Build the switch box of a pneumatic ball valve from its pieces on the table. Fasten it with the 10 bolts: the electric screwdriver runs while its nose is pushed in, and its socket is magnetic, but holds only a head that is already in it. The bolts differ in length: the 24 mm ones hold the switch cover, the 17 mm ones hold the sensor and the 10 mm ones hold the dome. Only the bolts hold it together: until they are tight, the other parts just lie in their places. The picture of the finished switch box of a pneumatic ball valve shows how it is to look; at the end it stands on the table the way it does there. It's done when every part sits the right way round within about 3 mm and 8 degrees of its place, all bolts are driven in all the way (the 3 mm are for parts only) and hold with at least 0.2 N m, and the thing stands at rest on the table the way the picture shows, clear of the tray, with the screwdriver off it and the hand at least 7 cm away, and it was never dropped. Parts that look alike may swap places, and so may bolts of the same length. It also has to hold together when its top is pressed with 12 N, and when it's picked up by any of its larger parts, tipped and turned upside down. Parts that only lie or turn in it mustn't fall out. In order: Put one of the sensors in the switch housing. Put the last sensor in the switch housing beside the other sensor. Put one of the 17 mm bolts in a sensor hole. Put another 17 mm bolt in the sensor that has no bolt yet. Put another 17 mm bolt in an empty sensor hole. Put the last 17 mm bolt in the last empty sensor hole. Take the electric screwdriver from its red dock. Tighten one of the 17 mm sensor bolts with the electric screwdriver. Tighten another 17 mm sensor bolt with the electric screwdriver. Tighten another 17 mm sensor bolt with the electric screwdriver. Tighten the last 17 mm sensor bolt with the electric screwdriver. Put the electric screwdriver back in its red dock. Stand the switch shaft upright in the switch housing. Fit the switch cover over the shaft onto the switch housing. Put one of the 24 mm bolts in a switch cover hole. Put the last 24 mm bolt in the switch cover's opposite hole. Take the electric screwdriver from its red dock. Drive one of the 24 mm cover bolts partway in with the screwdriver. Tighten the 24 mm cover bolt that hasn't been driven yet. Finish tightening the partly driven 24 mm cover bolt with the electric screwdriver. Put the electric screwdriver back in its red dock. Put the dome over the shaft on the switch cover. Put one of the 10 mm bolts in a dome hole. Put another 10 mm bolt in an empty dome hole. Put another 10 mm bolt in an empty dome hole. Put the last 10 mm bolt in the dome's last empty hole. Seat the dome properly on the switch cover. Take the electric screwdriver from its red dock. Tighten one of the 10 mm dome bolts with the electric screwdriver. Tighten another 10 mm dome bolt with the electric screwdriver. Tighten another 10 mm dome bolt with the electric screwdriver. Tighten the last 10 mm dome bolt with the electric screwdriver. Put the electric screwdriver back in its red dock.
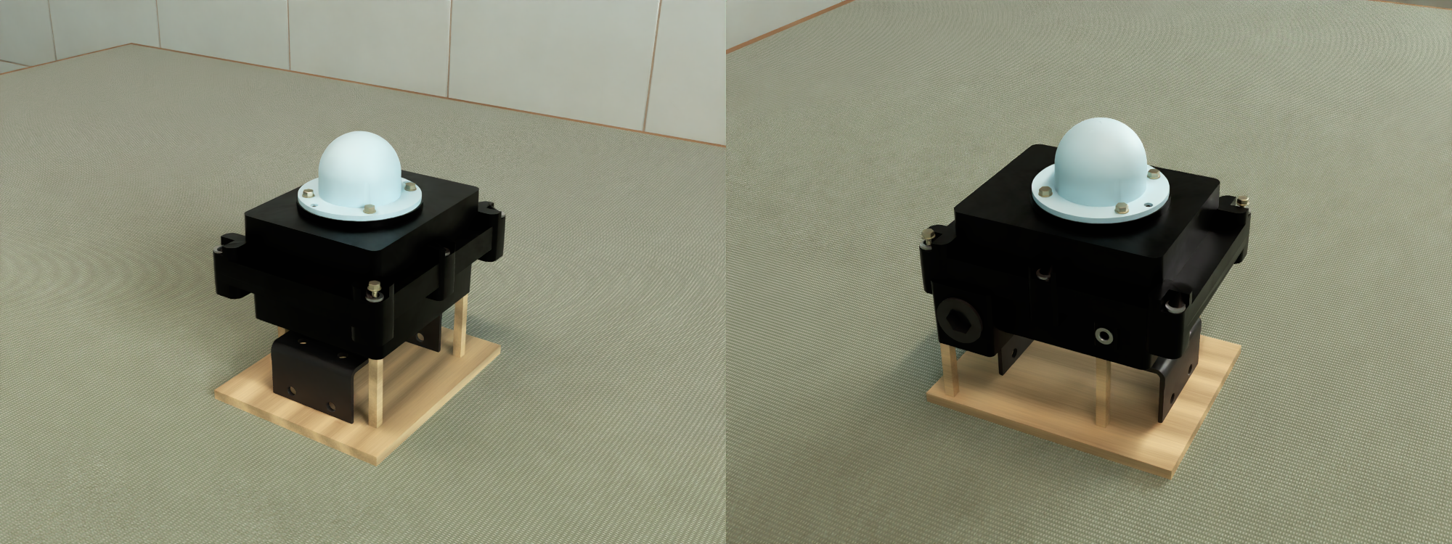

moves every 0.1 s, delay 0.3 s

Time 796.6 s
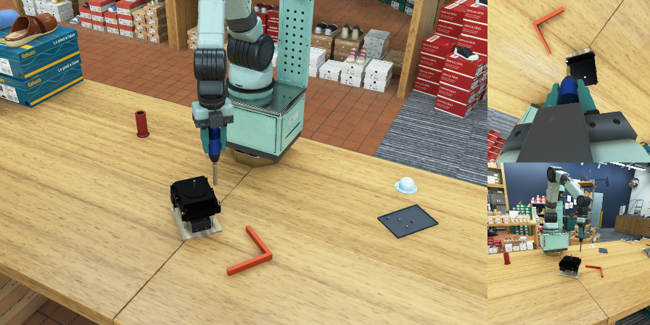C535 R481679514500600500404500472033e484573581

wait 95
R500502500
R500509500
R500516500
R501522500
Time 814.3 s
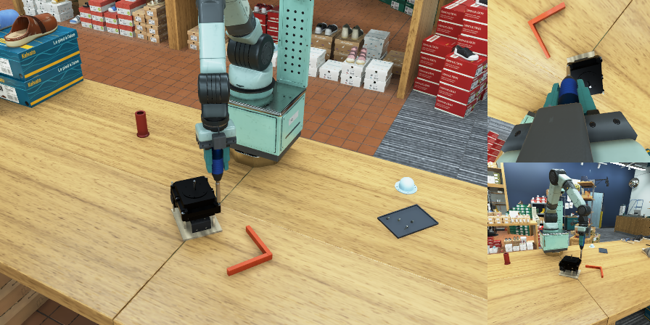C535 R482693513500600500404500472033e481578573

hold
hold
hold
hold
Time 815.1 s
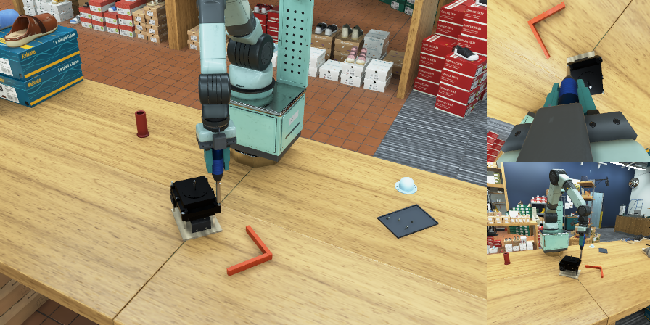C535 R482693513500600500404500472033e482578572

R500502500
hold
hold
hold
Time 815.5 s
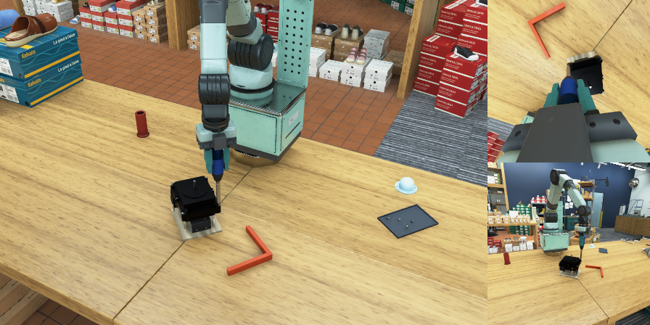C535 R482693513500600500404500472033e483578572

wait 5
R502501500500500501500
R503499499501500503500
R505498497502500504500
R505498496503500505500
R503495497
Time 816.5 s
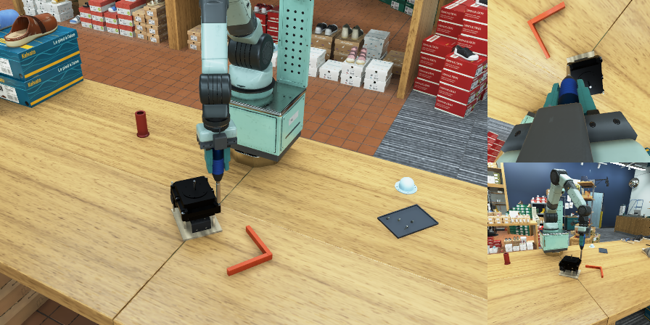C535 R483693513498600501404498472033e485578572

R500492500500500500500
R498491501499500498500
R498492501
R497487502500501499500
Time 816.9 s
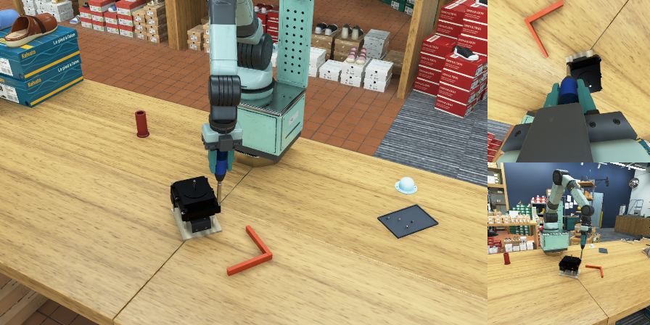C535 R484692512493600504404494472033e487578570

R492480504500503499500
R483477508499506499500
R475478512499508499500
R465482518499509499500
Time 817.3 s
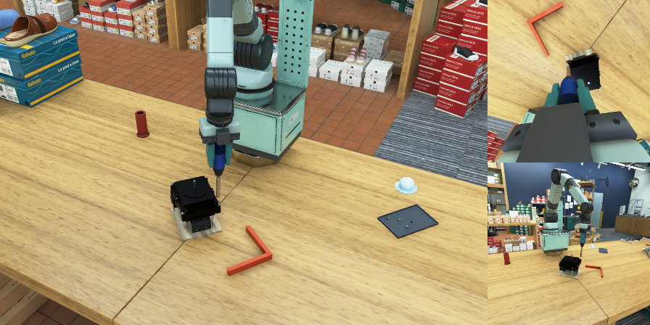C535 R483687513495600503404496473033e487576573

R458488522499510499500
R455495527499511499500
R457499529499511499500
R461500528499511499500
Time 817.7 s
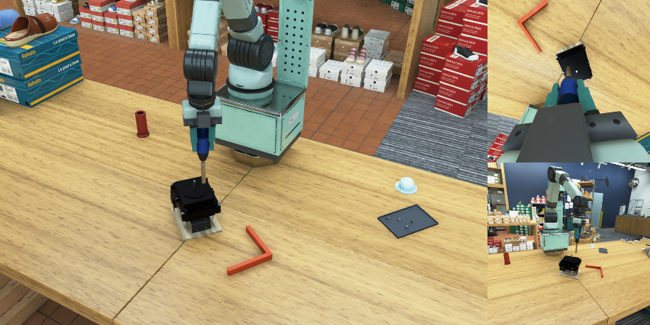C535 R468679521497600502401498487033e484571584

R469502524500509499500
R477502518500507499500
R485502512499504499500
R492501507499502500500
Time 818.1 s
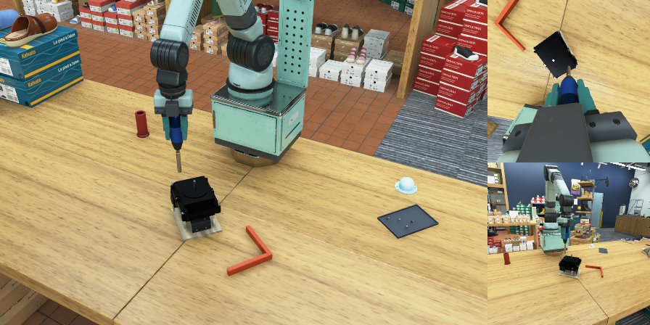C535 R452679532499600501400499502033e480570590

hold
hold
hold
R499499500
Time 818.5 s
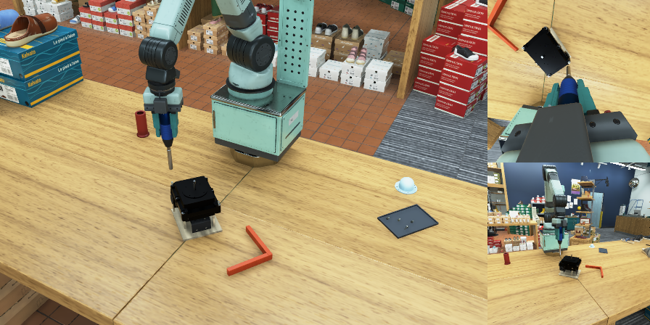C535 R447680536500600500400500506033e478570591

hold
R500499500
hold
hold
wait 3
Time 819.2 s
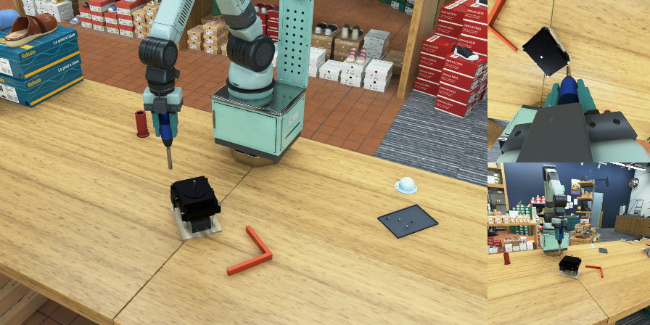C535 R447680536500600500400500506033e478570591

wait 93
R500500500
R500505500
R499513500
R499521499
R501526499
R501520499
R500511499
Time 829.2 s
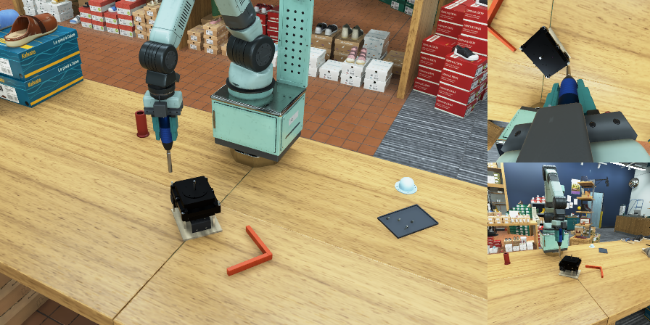C535 R447684536500600500400500506033e477571590

R500505500
R500503500
hold
R500502501
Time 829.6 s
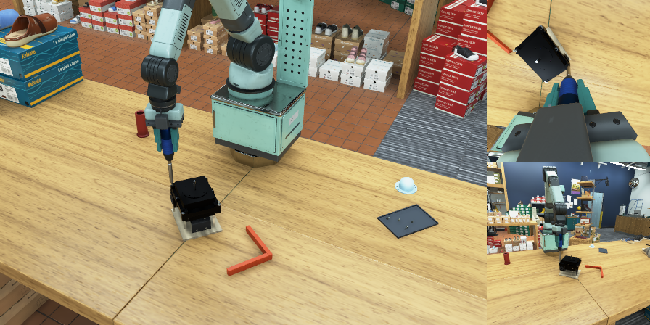C535 R447692535500600500400500506033e474574585

R500502501
hold
hold
hold
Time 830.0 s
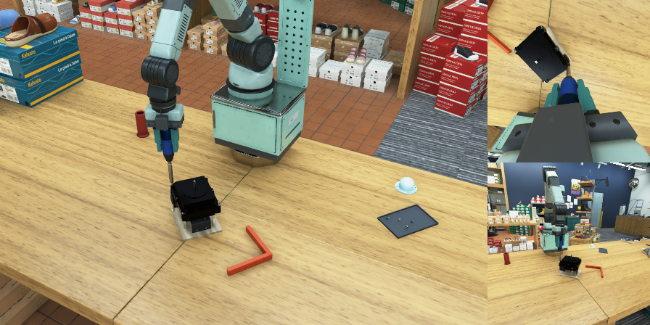C535 R447692535500600500400500506033e474574585

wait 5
R500501500
R501500500
hold
hold
hold
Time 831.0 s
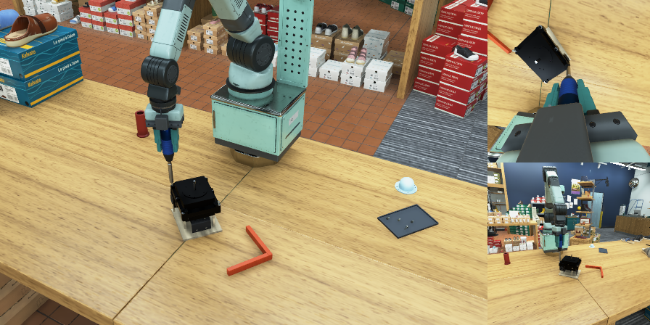C535 R447692535500600500400500506033e474574585

hold
R499500500
R498501499
hold
R500501500
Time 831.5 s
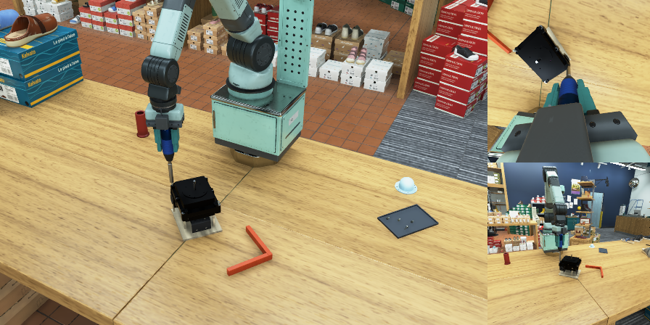C535 R447691535500600500400500506033e474574585

R501501501
R501501502
hold
hold
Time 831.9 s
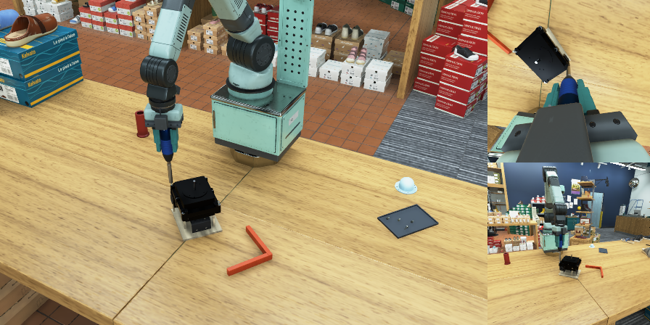C535 R447692535500600500400500506033e473574585

R499501500
hold
hold
hold
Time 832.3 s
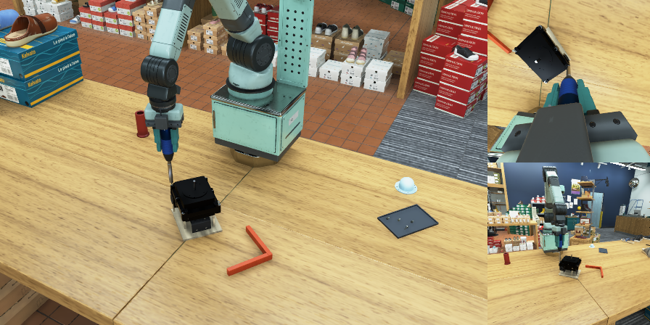C535 R447692535500600500400500506033e473574585

R501501500
hold
hold
hold
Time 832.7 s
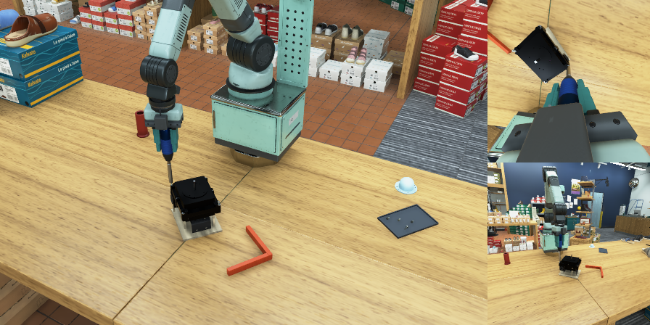C535 R447692535500600500400500506033e473574585

hold
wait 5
R500500501
R499499501
R498499501
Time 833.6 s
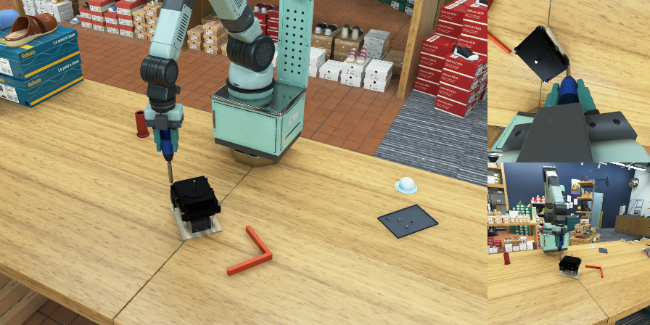C535 R447692535500600500400500506033e473574585

R498499501
R499500502
R500501500
R501503499
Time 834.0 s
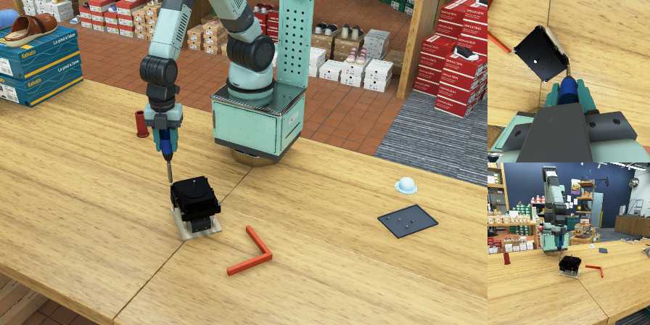C535 R446692536500600500400500506033e473574586

hold
R500503500
hold
hold
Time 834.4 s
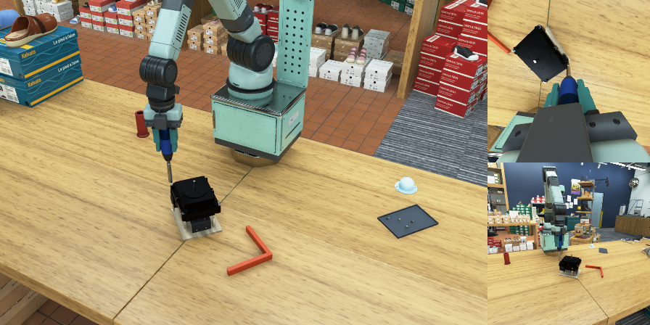C535 R446692536500600500400500506033e473574585

hold
hold
hold
R500502500
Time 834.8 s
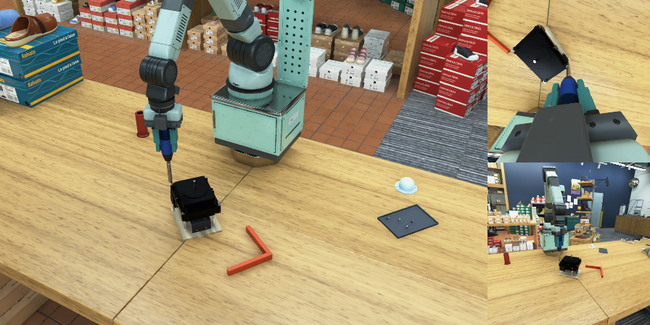C535 R446692536500600500400500506033e473574585

hold
hold
hold
hold
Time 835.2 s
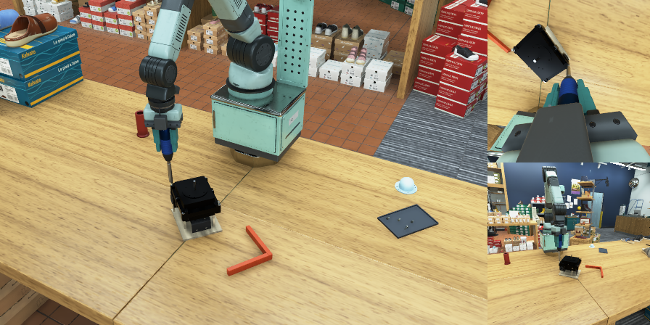C535 R446692536501600500400501506033e473574585

R500503500
hold
hold
hold
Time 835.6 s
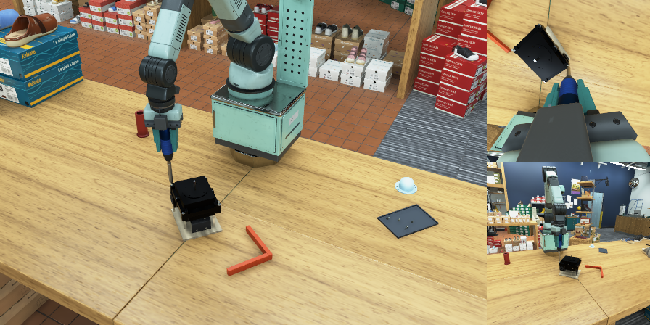C535 R446692536501600500400501506033e473574585

R499503500
hold
hold
R500503500
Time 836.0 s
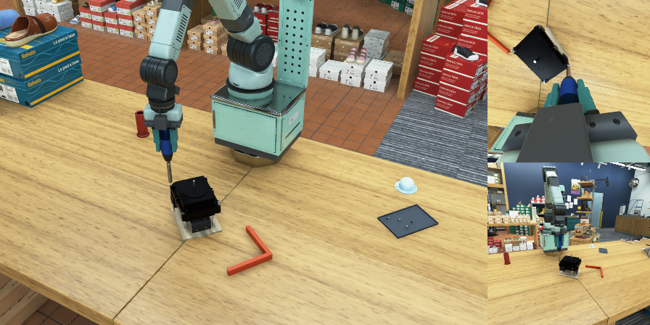C535 R446692536500600500400500506033e473574585

hold
hold
R500503500
hold
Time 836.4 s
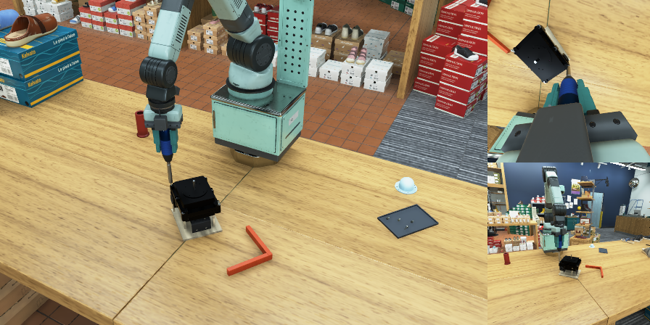C535 R446693536500600500400500506033e473574585

hold
hold
R500503500
hold
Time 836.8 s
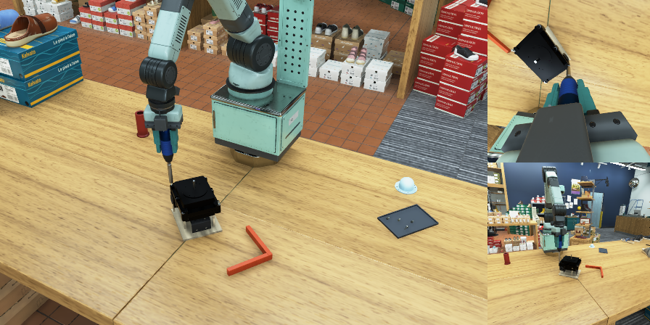C535 R446693536501600500400501506033e472575585

R499503500
hold
hold
hold
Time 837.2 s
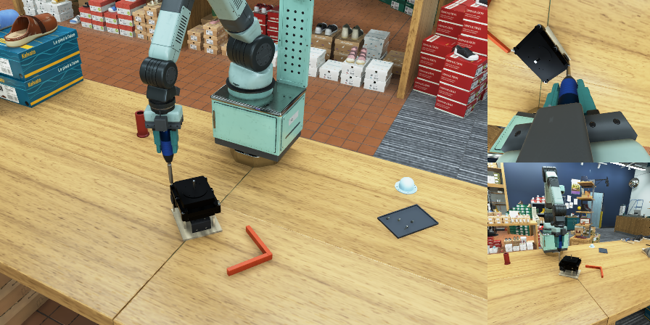C535 R447693536501600500400501506033e473575585

hold
hold
hold
hold
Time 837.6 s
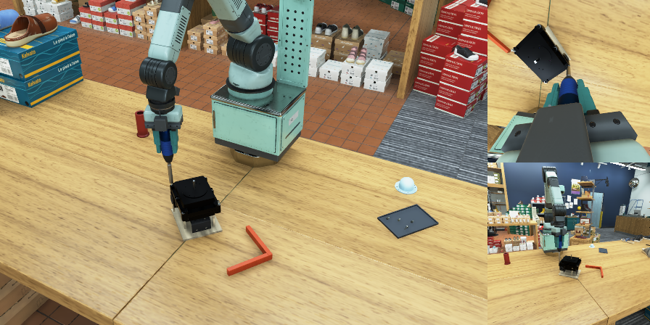C535 R447693536501600500400501506033e472575585

hold
hold
hold
hold
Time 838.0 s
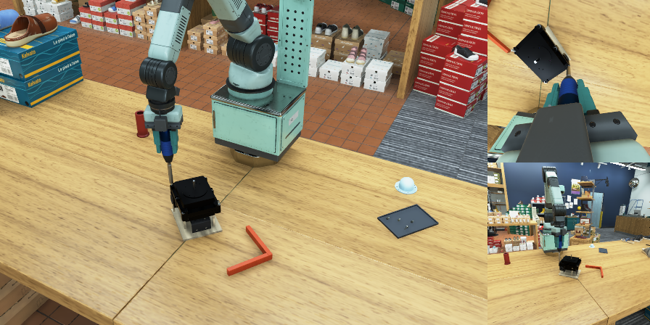C535 R447693536501600500400501506033e472575585

R499503500
hold
hold
hold
R499503500
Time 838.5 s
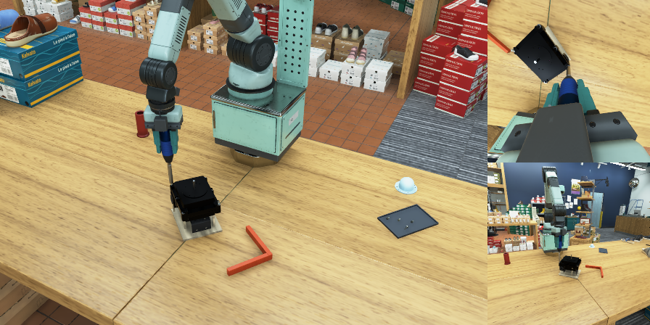C535 R446693536501600500400501506033e472575585

hold
hold
hold
R499503500
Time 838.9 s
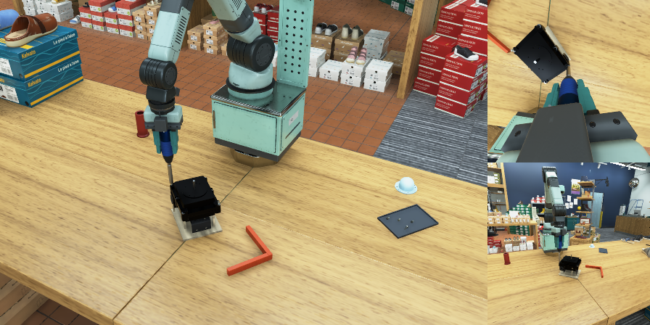C535 R446693536501600500400501506033e472575585

hold
hold
R499503500
hold
